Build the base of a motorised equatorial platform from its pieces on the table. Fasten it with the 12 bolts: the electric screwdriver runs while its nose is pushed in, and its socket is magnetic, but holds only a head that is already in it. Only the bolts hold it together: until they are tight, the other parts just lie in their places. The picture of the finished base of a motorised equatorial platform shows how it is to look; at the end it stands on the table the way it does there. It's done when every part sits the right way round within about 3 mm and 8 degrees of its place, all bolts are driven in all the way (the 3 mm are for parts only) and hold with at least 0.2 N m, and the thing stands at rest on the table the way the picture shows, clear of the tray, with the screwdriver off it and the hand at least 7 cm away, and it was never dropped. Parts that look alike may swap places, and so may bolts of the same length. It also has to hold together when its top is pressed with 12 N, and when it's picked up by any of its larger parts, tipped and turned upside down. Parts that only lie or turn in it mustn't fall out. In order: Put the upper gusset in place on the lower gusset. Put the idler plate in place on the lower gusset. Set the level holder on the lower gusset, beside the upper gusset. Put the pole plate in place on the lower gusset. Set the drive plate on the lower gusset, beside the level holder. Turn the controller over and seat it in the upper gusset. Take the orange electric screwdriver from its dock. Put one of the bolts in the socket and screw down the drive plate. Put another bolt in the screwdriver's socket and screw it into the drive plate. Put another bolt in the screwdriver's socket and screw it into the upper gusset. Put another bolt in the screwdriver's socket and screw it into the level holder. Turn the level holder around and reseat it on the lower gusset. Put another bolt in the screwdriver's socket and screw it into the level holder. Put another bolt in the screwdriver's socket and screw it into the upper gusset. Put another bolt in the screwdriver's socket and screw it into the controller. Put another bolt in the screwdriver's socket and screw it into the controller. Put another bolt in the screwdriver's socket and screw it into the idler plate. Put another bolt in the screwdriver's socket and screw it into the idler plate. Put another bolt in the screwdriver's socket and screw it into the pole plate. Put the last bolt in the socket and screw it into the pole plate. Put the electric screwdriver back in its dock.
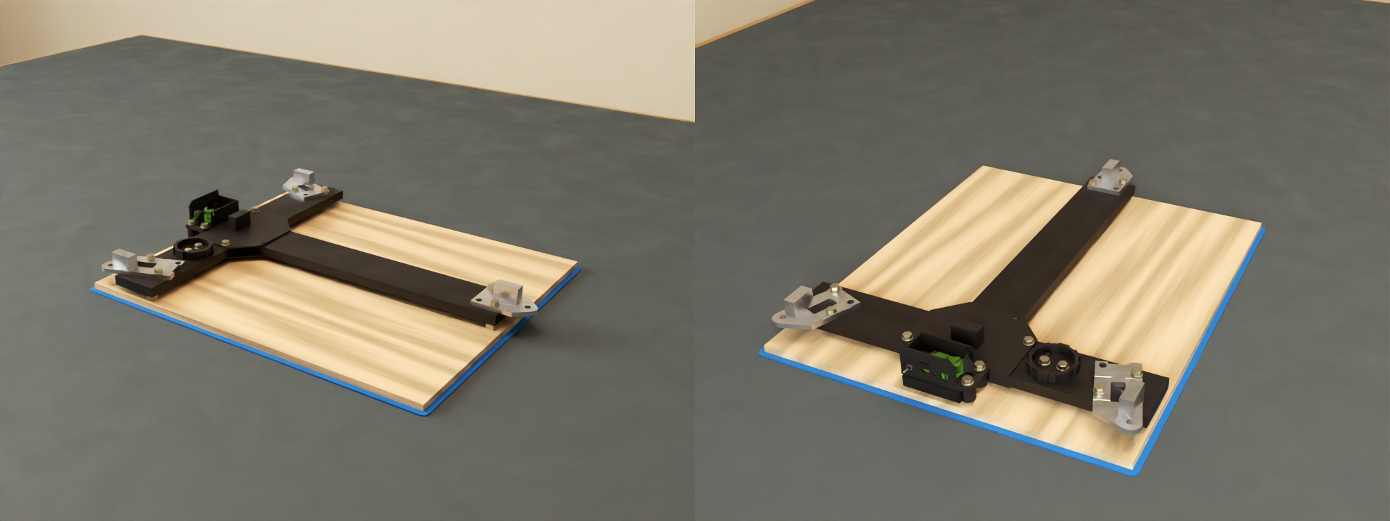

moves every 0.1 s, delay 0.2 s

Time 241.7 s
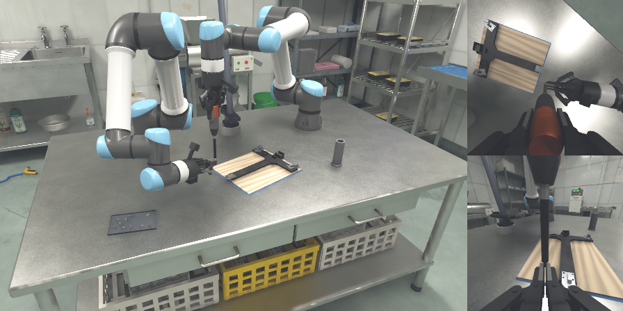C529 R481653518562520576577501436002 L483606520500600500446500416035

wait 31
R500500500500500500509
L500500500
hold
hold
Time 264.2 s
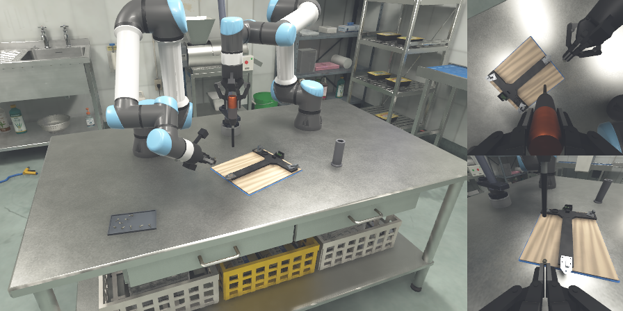C529 R480652518552559562577500436002 L498604538501600501400501505035

L477490470500510500500
L482493477499508501500
L489498484499505501500
L494501491500502500500
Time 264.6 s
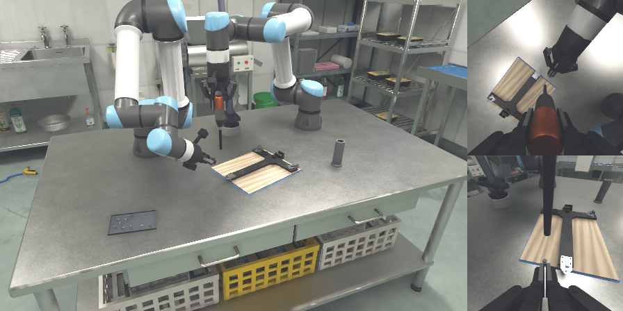C529 R480652518552559562577500436002 L487599523501600501402501522035

L497501496500501500500
hold
hold
hold
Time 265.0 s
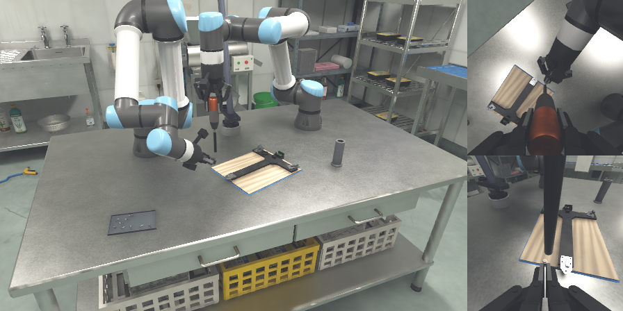C529 R480652518552559562577500436002 L483599519501600501404501527035

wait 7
L500504502
L499510503
L498512503
L499511501
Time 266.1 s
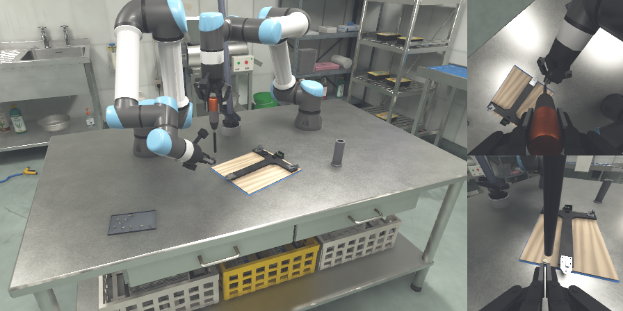C529 R480652518552559562577500436002 L483600519501600500404501527035

L500508500
R500499499 L500504500
L500501500
R500500500
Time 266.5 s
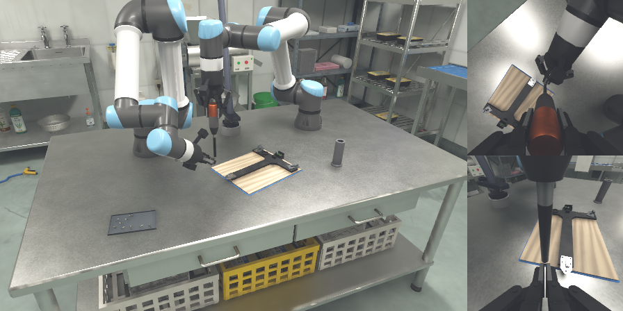C529 R480652518552559562577500436002 L483605520501600500404501527035

hold
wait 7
L500499500500492500500
L500500500500473500500
L500500500500459500500
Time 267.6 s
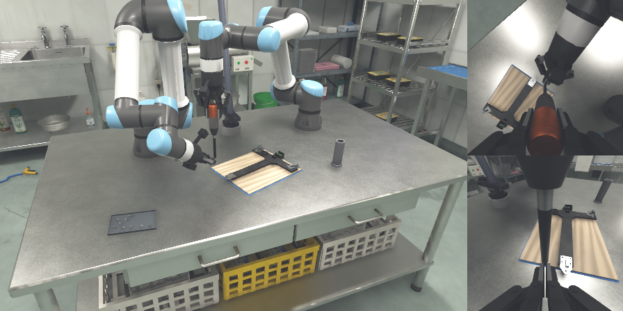C529 R480652517552559562577500436002 L483606520501600500404501527035

L500500500500456500500
L500499500500461500500
L500498500500478500500
L500499500500497500500
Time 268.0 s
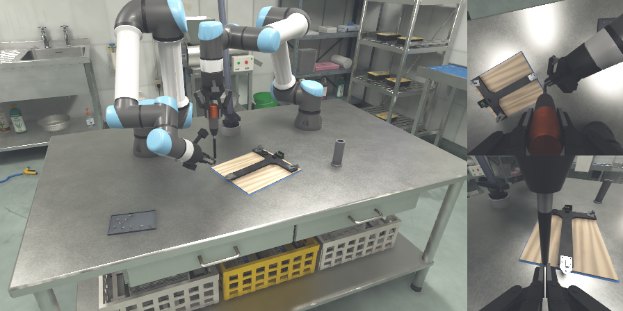C529 R480652517552559562577500436001 L483606520501600500402501483035

L500499500500512500500
L500499500500516500500
L500499500500503501500
L500499500500491501500
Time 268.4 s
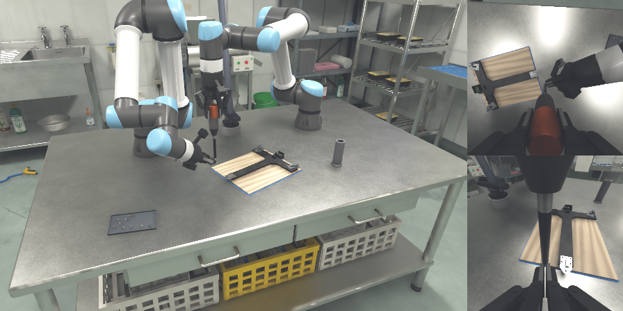C529 R480652517552559562577500436001 L483606520501600501407501464035

L500499500500495501500
R500500500 L500499500500504500500
hold
hold
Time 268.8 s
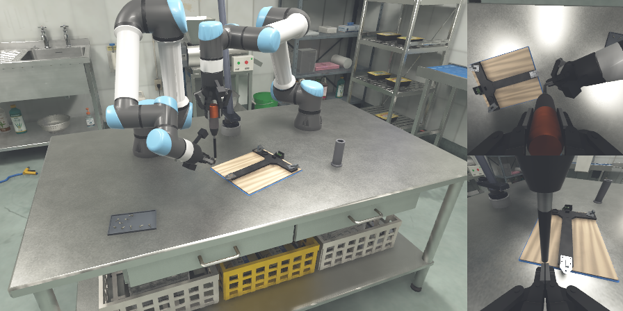C529 R480652517552559562577500436000 L483606520501600501407501463035

hold
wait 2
R500500500500500500515
hold
hold
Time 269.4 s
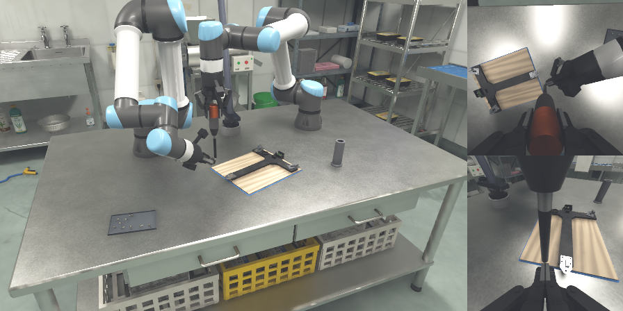C529 R480652517552559562577500436000 L483606520501600501406501466035

hold
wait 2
L500497500
L500494500
L501491500
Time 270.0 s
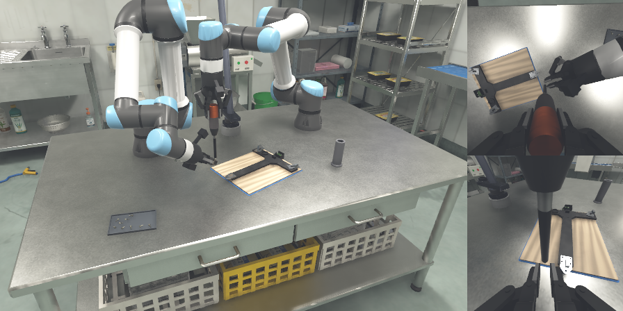C529 R480652517552559562577500436015 L483606520501600501406501466035

L501490500
L500491500
hold
L500499500
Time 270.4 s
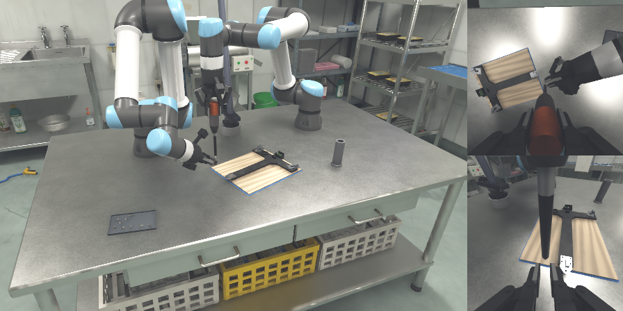C529 R480652517552559562577500436015 L483603520501600501406501466035

hold
hold
hold
hold
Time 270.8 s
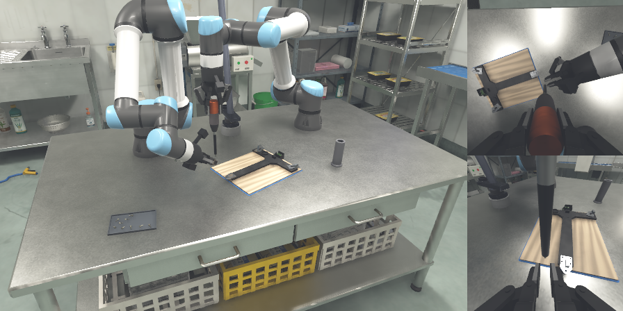C529 R480652517552559562577500436015 L483602520501600501406501466035

hold
hold
hold
hold
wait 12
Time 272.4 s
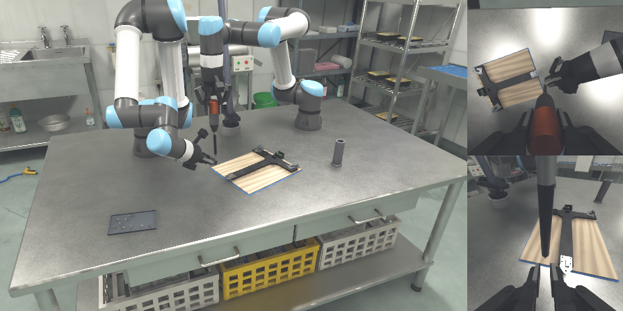C529 R480652517552559562577500436015 L483602520501600501406501466035

hold
hold
hold
hold
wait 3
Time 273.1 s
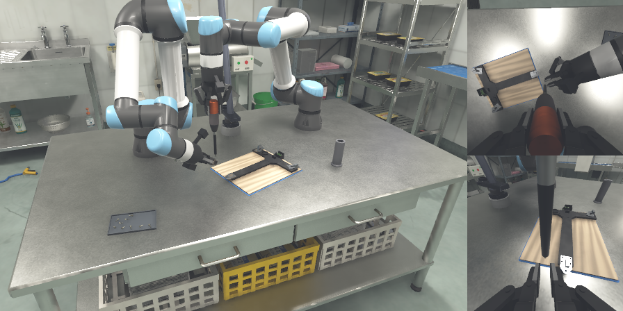C529 R480652517552559562577500436015 L483602520501600501406501466035

hold
hold
hold
hold
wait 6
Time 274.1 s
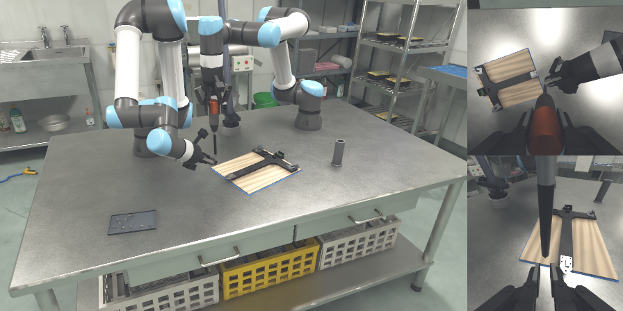C529 R480652517552559562577500436015 L483602520501600501406501466035

hold
hold
hold
hold
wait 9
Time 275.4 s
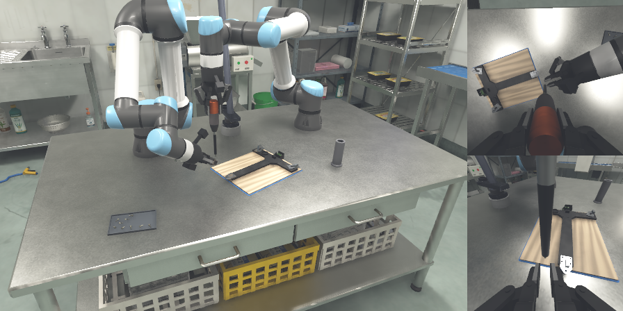C529 R480652517552559562577500436015 L483602520501600501406501466035

hold
hold
hold
hold
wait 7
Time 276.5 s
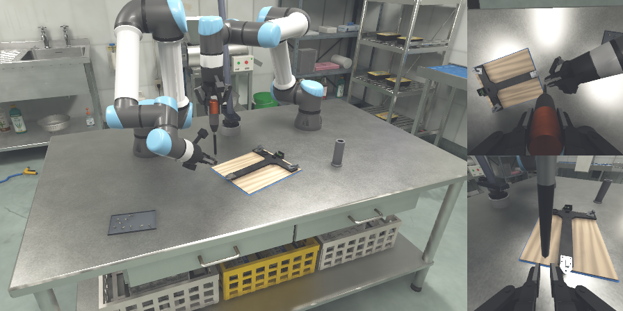C529 R480652517552559562577500436015 L483602520501600501406501466035

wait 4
R499499499 L501498500
R495496494 L503493502
R490493488499499500500 L508489507
R483493480495497501500 L518491518
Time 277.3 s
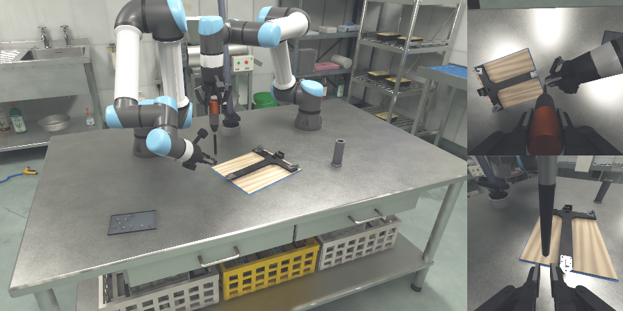C529 R480652517552559562577500436015 L483602520501600501406502466035

R476496474490494502500 L528496527
R472503469485491503500 L532500531500499500500
R471508466481488505500 L534501533
R471509464479487505500 L535500533
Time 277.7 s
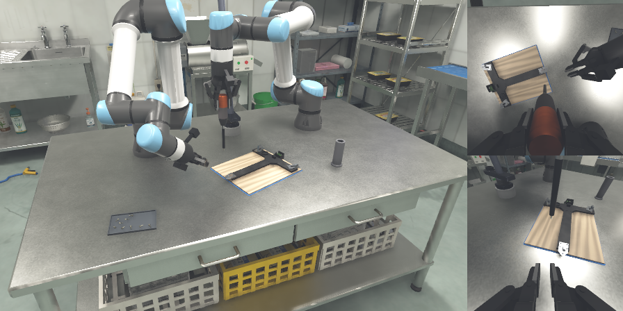C529 R471649507547566558581495441015 L493599529501600501406501466035

R472508463478487505500 L535498533
R471509463478487505500 L536498533
R470510464478488505500 L537498533
R470510466477488505500 L535497533500499500500
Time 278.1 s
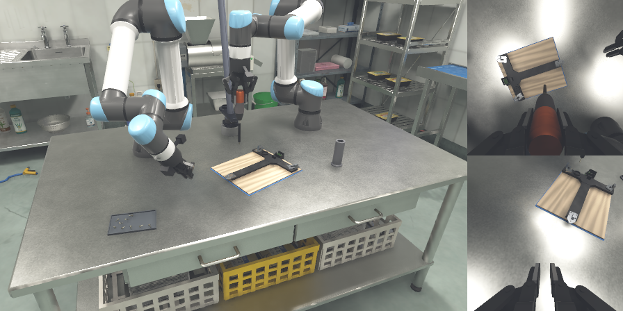C529 R458653491532584543591485461015 L508600543500600501406501466035

R471509466477487505500 L534497532
R470508467477487506500 L535497531
R469509467477488506500 L534499528
R470508466477488505500 L526506521500500499500
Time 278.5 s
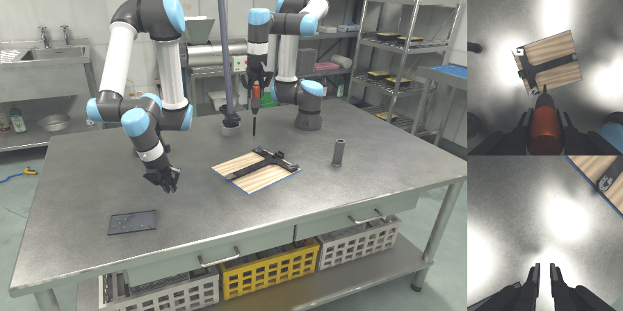C529 R445658476521596518597482485015 L524599558500600500406500465035

R470508465478487505500 L517513513
R470508465478488505500 L508517505
R471507466479488505500 L502520501
R477506470482490504500 L499521501
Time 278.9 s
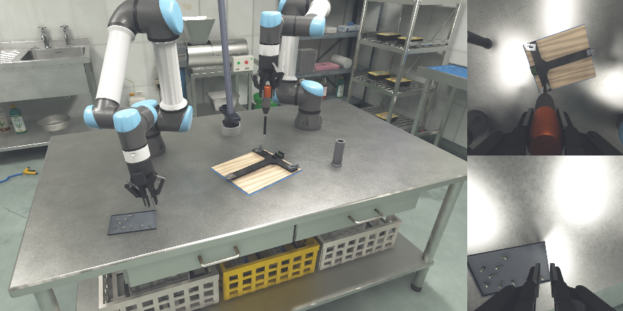C529 R431661461513599489599487509015 L534603566500600500406500465035

R482505475485492503496 L499521501
R485503479487493503500 L499521500
R489502485490495502500 L499520500
R494502493494498501500 L499517501
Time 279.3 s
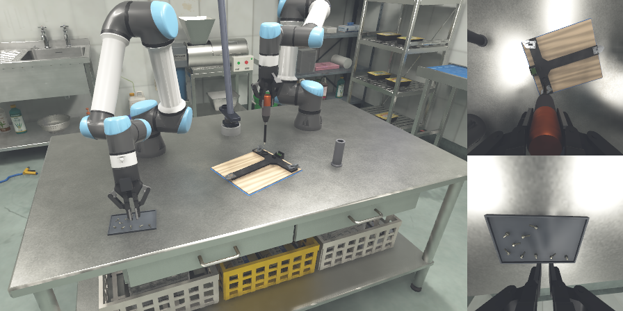C529 R421663448512594468597497525011 L534614566501600501406501465035

R499501498 L499513500
L500506500
hold
L500498500
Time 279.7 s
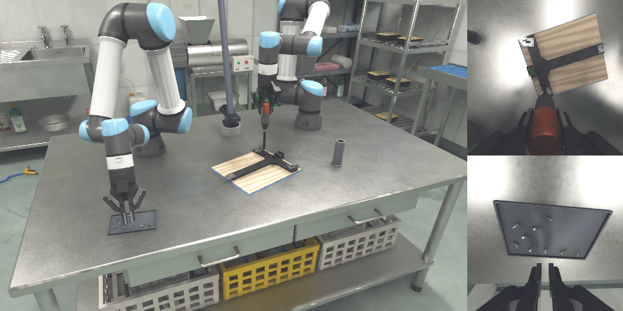C529 R419664445511591461596500528011 L534621566501600501406501465035

hold
hold
hold
hold
hold
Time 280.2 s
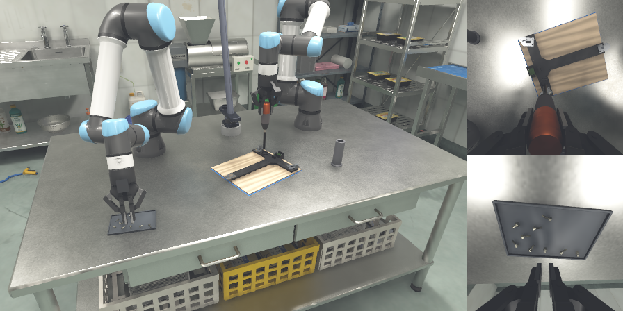C529 R419664445511591461596500528011 L534621566501600500406501465035

hold
hold
hold
hold
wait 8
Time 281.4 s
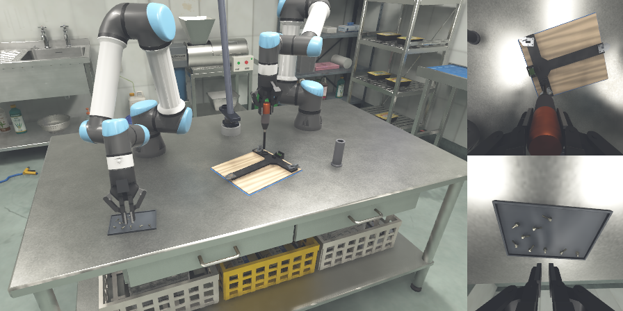C529 R419664445511591461596500528011 L534621566501600500406501465035

hold
hold
hold
hold
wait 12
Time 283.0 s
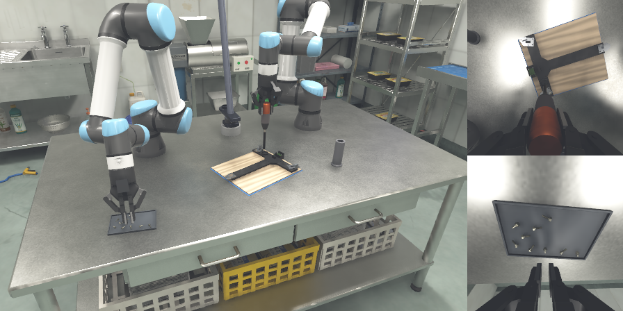C529 R419664445511591461596500528011 L534621566501600500406501465035

hold
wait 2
R500503500 L500500500
R500507500 L501502499
R500510500 L501503499
